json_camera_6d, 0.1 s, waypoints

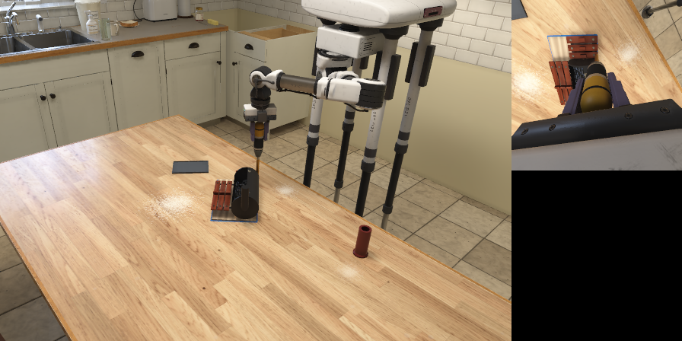R 12 -122 1560, -3 86 50, 98 -7 19, 36. Base. Camera 891, 4 -87 -50
{"arm": {"position": [0.012, -0.122, 1.560], "rotation": [-0.196, -0.497, 0.845, 0.980, -0.070, 0.186], "gripper": 0.036}, "base": [0.000, 0.000, 0.000]}

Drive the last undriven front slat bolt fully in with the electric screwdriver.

{"arm": {"position": [0.007, -0.122, 1.560], "rotation": [-0.195, -0.494, 0.847, 0.980, -0.066, 0.187], "gripper": 0.000}, "base": [0.000, 0.001, 0.000]}
